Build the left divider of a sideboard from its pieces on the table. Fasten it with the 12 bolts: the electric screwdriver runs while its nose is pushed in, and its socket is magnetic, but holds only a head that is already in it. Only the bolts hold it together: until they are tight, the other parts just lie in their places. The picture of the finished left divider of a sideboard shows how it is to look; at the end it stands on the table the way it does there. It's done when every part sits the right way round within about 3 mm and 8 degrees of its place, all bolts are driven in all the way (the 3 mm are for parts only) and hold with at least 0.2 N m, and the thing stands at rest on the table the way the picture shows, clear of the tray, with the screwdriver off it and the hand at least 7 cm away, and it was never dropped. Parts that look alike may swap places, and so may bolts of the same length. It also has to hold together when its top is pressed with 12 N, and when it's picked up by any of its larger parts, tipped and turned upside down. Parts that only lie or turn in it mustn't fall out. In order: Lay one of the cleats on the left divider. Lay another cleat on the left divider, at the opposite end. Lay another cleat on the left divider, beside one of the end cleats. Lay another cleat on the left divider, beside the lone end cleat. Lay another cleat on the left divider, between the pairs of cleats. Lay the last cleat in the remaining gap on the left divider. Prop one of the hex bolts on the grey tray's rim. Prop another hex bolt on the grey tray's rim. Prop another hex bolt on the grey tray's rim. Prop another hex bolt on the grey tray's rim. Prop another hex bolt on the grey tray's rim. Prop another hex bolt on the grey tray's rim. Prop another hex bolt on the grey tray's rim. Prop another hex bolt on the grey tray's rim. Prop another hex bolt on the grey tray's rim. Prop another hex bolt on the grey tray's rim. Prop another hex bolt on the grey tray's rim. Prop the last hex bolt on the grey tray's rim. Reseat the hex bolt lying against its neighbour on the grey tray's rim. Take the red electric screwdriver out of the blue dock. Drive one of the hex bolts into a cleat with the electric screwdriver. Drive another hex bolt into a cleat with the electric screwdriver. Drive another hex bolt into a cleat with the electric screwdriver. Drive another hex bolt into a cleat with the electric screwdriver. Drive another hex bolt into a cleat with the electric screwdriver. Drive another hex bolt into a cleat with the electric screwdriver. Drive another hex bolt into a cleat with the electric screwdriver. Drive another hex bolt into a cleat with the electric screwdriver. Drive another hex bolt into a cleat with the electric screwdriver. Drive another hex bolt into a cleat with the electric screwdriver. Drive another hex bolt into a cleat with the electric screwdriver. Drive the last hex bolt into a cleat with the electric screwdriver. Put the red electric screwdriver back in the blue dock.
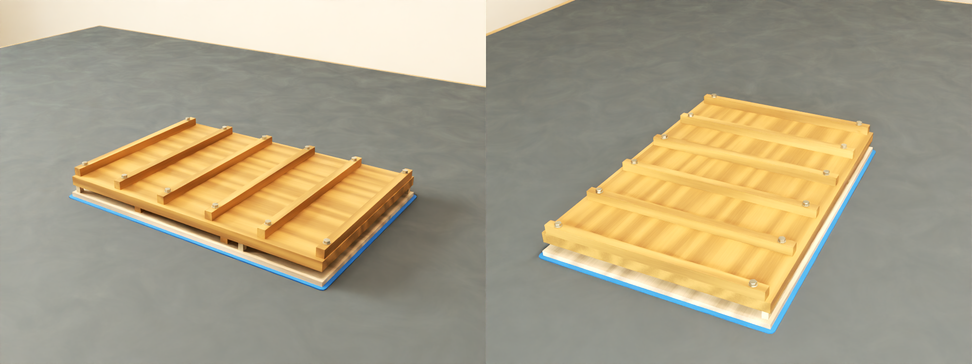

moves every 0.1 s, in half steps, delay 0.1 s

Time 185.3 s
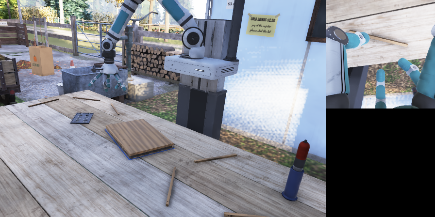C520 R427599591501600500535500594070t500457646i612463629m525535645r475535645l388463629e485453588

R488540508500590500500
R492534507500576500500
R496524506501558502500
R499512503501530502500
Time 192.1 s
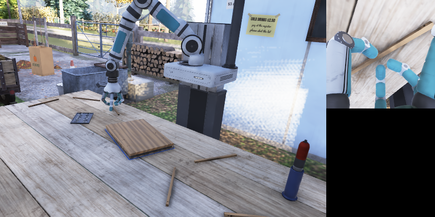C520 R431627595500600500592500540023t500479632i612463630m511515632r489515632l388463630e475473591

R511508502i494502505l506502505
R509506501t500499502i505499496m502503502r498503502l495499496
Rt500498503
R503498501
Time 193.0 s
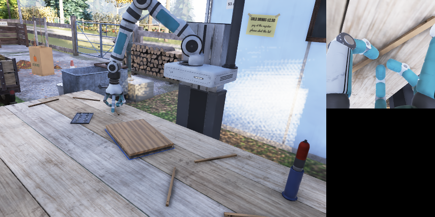C520 R433629595500600500592500540022t500481633i613463629m511515632r489515632l387463629e475473591

R503524501500502500500
R503522501
R503516501
hold
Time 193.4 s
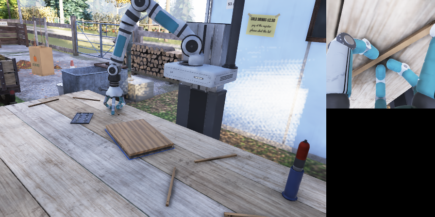C520 R433633596500600500592500539022t500481633i613463629m511515632r489515632l387463629e472477591

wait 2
Rm500500501
Rr500500501
hold
R502498499
R501496497t500501501m500499501r501499501
Rt500505500m497496500r503496500
hold
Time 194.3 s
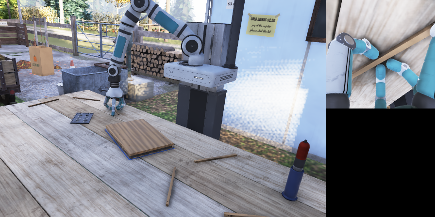C520 R433634595500600500592500539021t500481633i613463629m511515633r489515633l387463629e472477591

Rt500505500m496495500r503495500
Rt500505500m497496500r503496500
Rt500505500m497496500r503496500
Rt500500499r501499499
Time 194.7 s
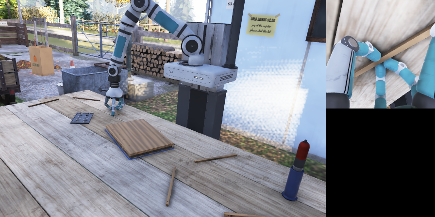C520 R433634595500600500592500539010t500487633i613463629m508510633r492510633l387463629e472477591

Rt500501498i498500501m499498498r501498498l502500501
Ri497501503l503501503
R502488499i496501504m499499498l504501504
R505462496500498500500i495502504r501499499l504502504
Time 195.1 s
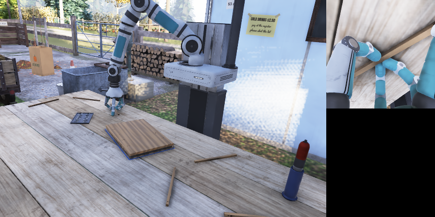C520 R433634595500600500592500539008t500487633i611464630m507509633r493510633l389464630e472477591

R509444484500490500500i498501502l502501502
R516444465500478500500
R522456442500462500500i498500501
R532472421500448500500i499500500
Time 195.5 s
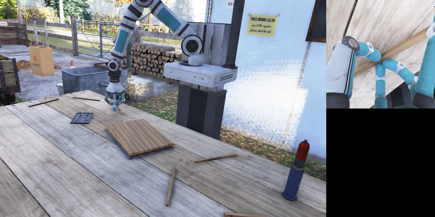C520 R434626593500600500590500544008t500487633i608465634m507509633r493510633l392465633e478469588

R539484409500442500500
R539490404500440500500i499500500
R537492405498438501500
R535492406497438499500
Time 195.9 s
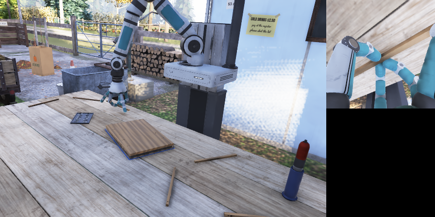C520 R442620572500600501561500579008t500487633i607465634m507509633r493510633l391465633e483464577

R535490406499440498500
R535490406499440498500
R537490405498440501500
R541492404498438501500
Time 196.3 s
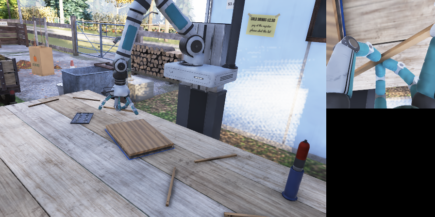C520 R450618551500600501519499598008t500487633i605465635m507509633r493510633l391465633e488462564

R541492404497438499500
R537490405497440499500
R532490413497444499500
R525492432499454498500
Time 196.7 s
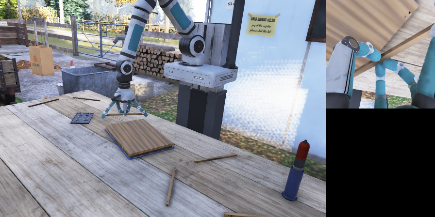C520 R458617532500600500478499597008t500487633i605465635m507509633r493510633l391465633e495461553

R518494454499470498500
R508496480498486501500
R501498497
hold
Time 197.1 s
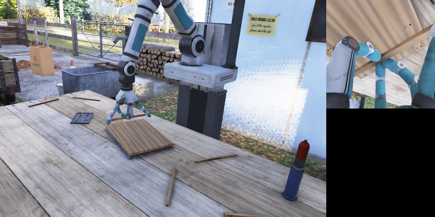C520 R463615519500600500449499586008t500487633i605465635m507509633r493510633l391465633e498462547

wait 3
Rm500499499r500499499
hold
hold
Rm499499499
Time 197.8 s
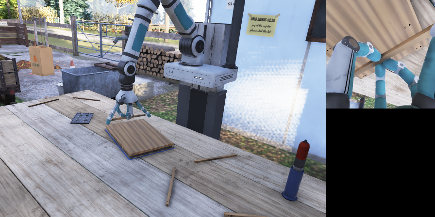C520 R462615519500600500450500586009t500487633i605465635m507510633r492510633l391465633e498462547

hold
hold
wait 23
Rt500502499
R499506511497500499500
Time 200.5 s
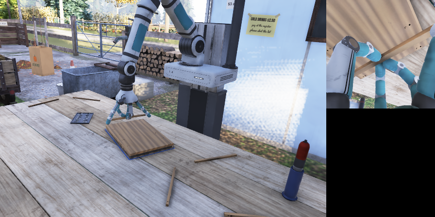C520 R462615519500600500450500586009t500487633i605465635m507510633r492510633l391465633e498462547

R497516528495500498500
R493524541494498496500
R491528543494498496500
R492528539492500496500
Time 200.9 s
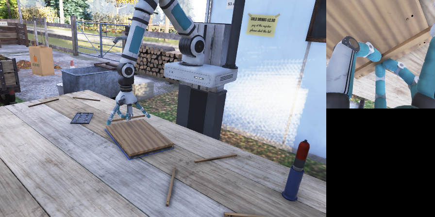C520 R461620525502600497449504586009t500487633i605465635m507510633r492510633l391465633e495463549

R496524533492500496500
R498518524r501499500
R499516517
R499512509r501499499
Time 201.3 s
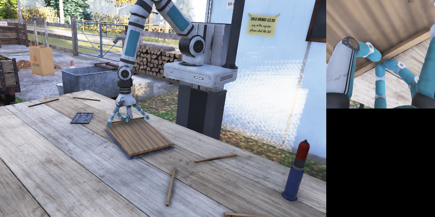C520 R460624530504600493449508586009t500487633i605465635m507510633r492510633l391465633e489466552

R501506504
R503504501499500498500
R503504501
hold
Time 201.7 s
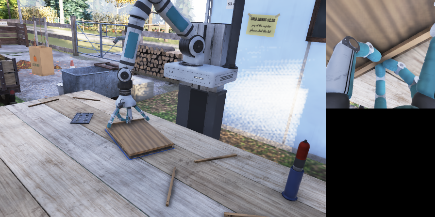C520 R460627531505600493449509586009t500487633i605465635m507510633r492510633l391465633e487468552

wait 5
Rt500501499m500499499
Rt500501500m500499500r500499500
Rt500499500m500501500r500501500
Rm500501500r499501500
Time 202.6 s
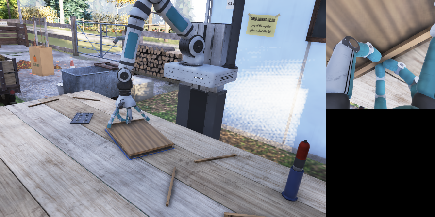C520 R460627531505600493449509586009t500487633i605465635m507510633r492510633l391465633e487468552

Rt500499500m501501500r499501500
Rt500498500m501501500r499501500
Rt500496500m502503500r498503500
Rt500497500i501500499m502503500l499500499
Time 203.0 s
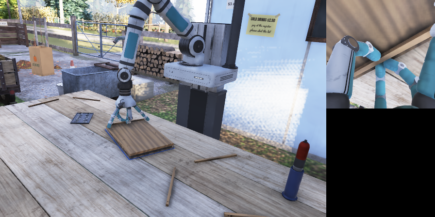C520 R460627531505600493449509586012t500486633i605465635m508511633r491511633l391465633e487468552

Ri504499497l498499498
Ri505499497l497499497
Ri504499497
R501498502i504499497
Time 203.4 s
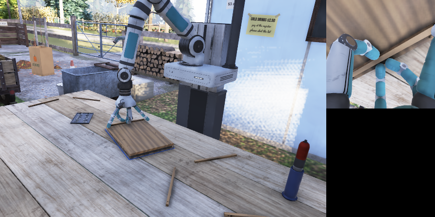C520 R460627531505600493449509586018t500483633i610464632m510514633r490514633l391465633e487468552

Rl496499496
hold
R499498503i501500499
R498500505498502501500l498499498
R496502508
R497502510
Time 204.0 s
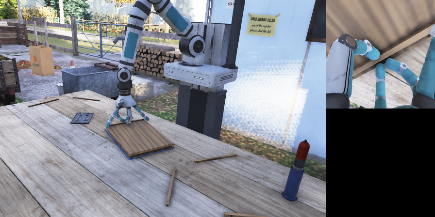C520 R460627532505600492450509586018t500483633i612464629m510514633r490514633l391465633e486468553

R496500508l496499496
R496498508
R496498508
R498498507
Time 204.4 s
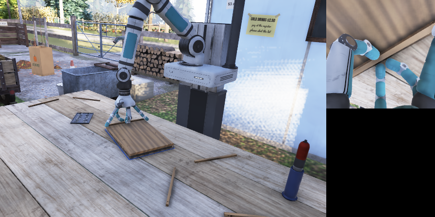C520 R459627533505600492450509586018t500483633i613464629m510514633r490514633l391465633e486469554

R498498507
R498496507
R498494505
R498494505
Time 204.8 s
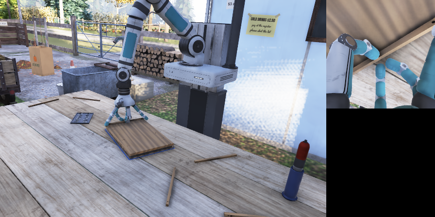C520 R458627534505600492450509586018t500483633i613464629m510514633r490514633l391465633e485468555

R498494505t500501499
R499492504
R499492504
R500492506
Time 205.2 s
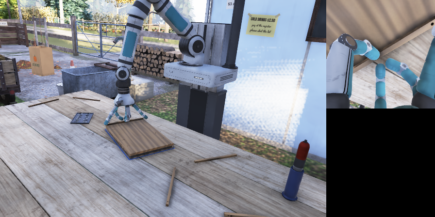C520 R458626535505600492450509586018t500483632i613464629m510514633r490514633l391465633e486467556

R499494509
R497498510
R496500508
R498502505
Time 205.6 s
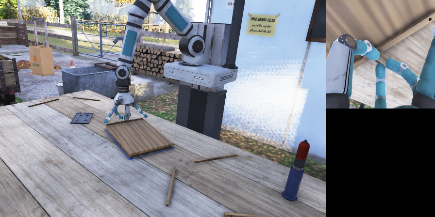C520 R457625537505600492450509586018t500483632i613464629m510514633r490514633l391465633e486467557

R501504502
R503504501
R503504501
hold
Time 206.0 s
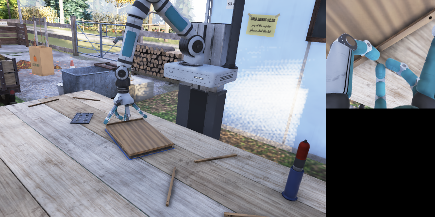C520 R457626537505600492450509586018t500483632i613464629m510514633r490514633l391465633e485467557

R502500499t500499501
hold
R500494500
R500480500
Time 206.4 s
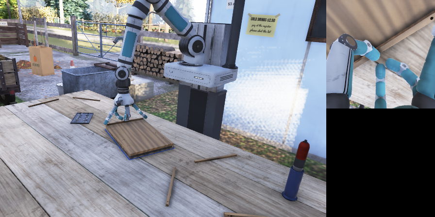C520 R457626537505600492450509586017t500484632i613464629m510514633r490514633l391465633e485468556

R503466497t500498500m501502499r499502499
R511462483503500501500
R520468472506500504500
R524472466508500506500
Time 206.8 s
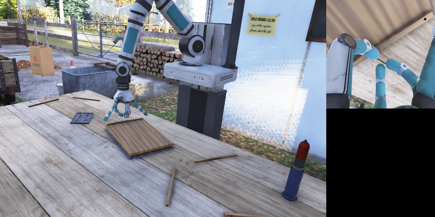C520 R458620535504600492450509586020t500482633i613464629m510515632r489515632l391465633e490463557

R524472464508500504500
R524474466508500504500
R521480474505500502500
R511488488503500501500
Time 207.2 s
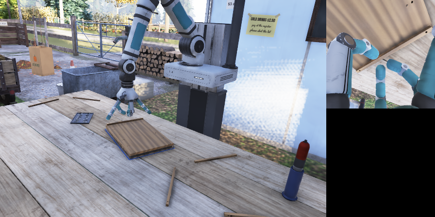C520 R462615528501600498450502586022t500481632i613464629m511516632r489515632l391465633e498459552

hold
hold
R501500502
hold
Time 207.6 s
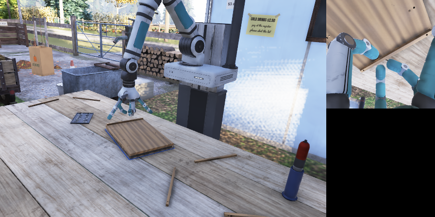C520 R464613526500600500450500586022t500481632i613464629m511516632r489516632l391465633e500458552

hold
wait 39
R503488501
R504462501500496500500
R519448494500484500500
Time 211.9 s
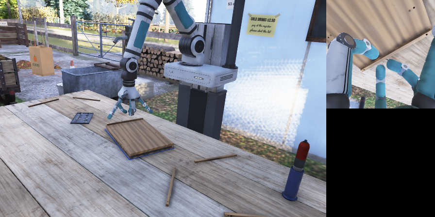C520 R465611526500600500449500586022t500481632i613464629m511516632r489516632l391465633e500458552

R547458476500460500500
R571480461500438500500
R587500451500426500500
R593514449499420498500
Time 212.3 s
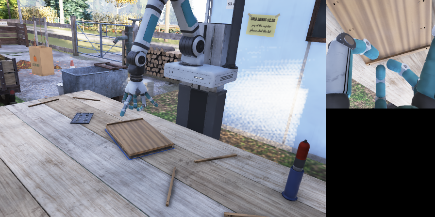C520 R476604519499600500423500563022t500481632i613464629m511516632r489516632l391465633e510452553

R591518450499420498500
R589518451499420498500
R593516449499418498500
R595516451499418498500
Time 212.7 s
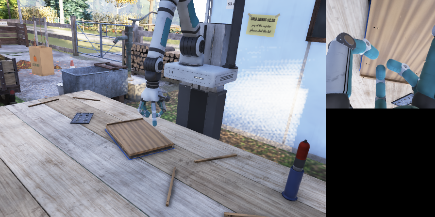C520 R496608507500600501400500507022t500481632i613464629m511516632r489516632l391465633e518453545

R595516451497420499500
R593516451497420499500
R594514453499418498500
R594514453499418498500
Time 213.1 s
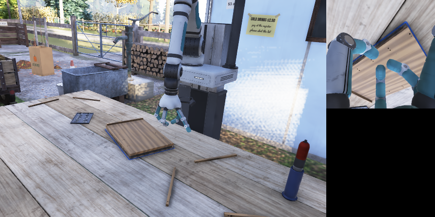C520 R517612496499600500415500448022t500481632i613464629m511516632r489516632l391465633e528455536

R591516452499420498500
R589518451499420498500
R590516448499420498500
R593514445499420498500
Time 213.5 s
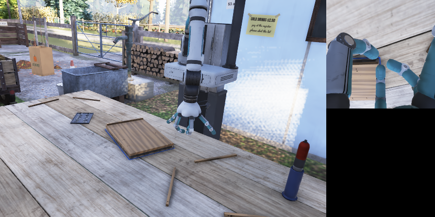C520 R537616485499600501461500408022t500481632i613464629m511516632r489516632l391465633e539460528

R594514447499418498500
R588512453499424498500
R574510462499438498500
R552508474499454498500
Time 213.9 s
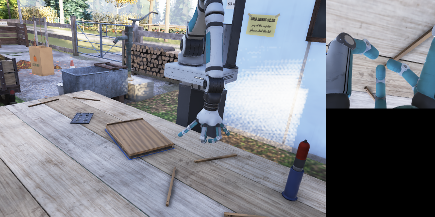C520 R557619474499600501519501402022t500481632i613464629m511516632r489516632l391465633e551466521

R523504488499478498500
hold
R499498503
hold
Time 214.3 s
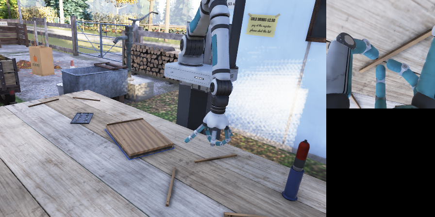C520 R562620471500600501534501406022t500481632i613464629m511516632r489516632l391465633e554468519

hold
hold
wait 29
R502506495
R508522480
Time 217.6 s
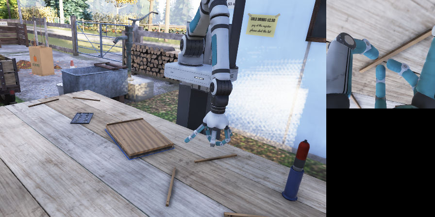C520 R562620471500600500533500406022t500481632i613464629m511516632r489516632l391465633e554468519

R511534471
R512538466
R511536471
R507534483497502499500
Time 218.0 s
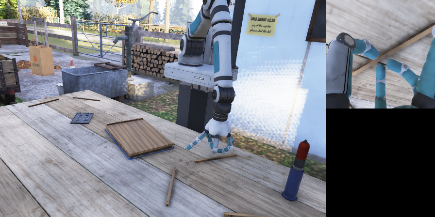C520 R564627465500600501533501406022t500481632i613464629m511516632r489516632l391465633e556475514

R504528492
R502522499
R501512502
R501504502
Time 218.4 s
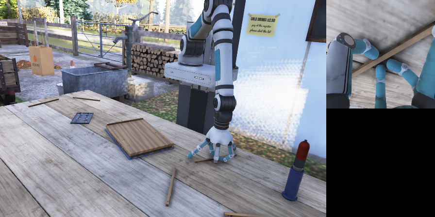C520 R566634462500600500532500405022t500481632i613464629m511516632r489516632l391465633e557481510

Rm501500501r500500501l494498495
Rl494497494
Rt500499501l497498497
hold
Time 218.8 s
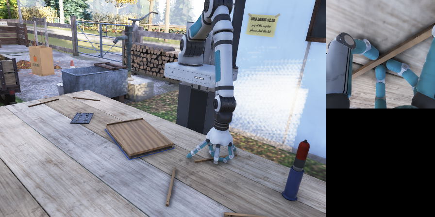C520 R566634462500600500532500405021t500481632i613464629m511515632r489515632l387464629e557481510

Rl501501501
R501498502
R501496502t500502501m499498501r501499501
Rt500504501m497496501r503497501
Rt500505500m497496500r503496500
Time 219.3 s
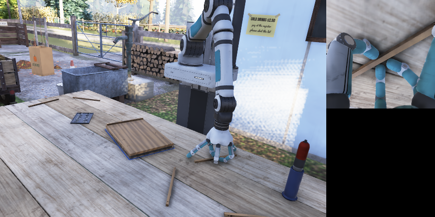C520 R566634462500600500532500405020t500482633i613464629m511514633r489515633l387464629e557481510

Rt500505500m497496500r503496500
Rt500505500m497496500r503496500
Rt500505500m497496500r503496500
Rt500500499m498498500r502498500
